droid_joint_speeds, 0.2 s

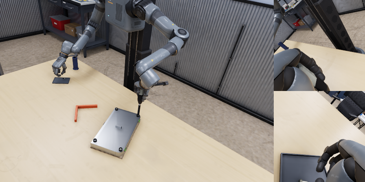R joints 1 32 -40 98 7 -42 30, 499 -151 33, 2 2 -100, 95 32 3, 3, tips 17 33 107, 25 60 109, 6 44 75, -13 40 66. L joints -20 71 10 91 106 -100 -118, 292 528 181, -3 -2 -100, 34 94 -3, 22, tips 17 -29 123, 25 -65 124, 6 -70 124, -14 -43 56. Torso joints 774. Base. Camera 923 1168 848, -55 -60 -57, -77 63 9

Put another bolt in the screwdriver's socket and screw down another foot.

[0.00, 0.00, 0.00, 0.00, 0.00, 0.00, 0.00, 0.97, 0.000, 0.000, 0.000, 0.000, 0.000, 0.000, 0.000, 0.000, 0.000, 0.000, 0.000, 0.000, 0.02, -0.02, -0.04, -0.03, -0.03, 0.01, -0.03, 0.92, 0.000, 0.000, 0.000, 0.000, 0.000, 0.000, 0.000, 0.000, 0.000, 0.000, 0.000, 0.000, 0.000, 0.000, 0.000, 0.00]
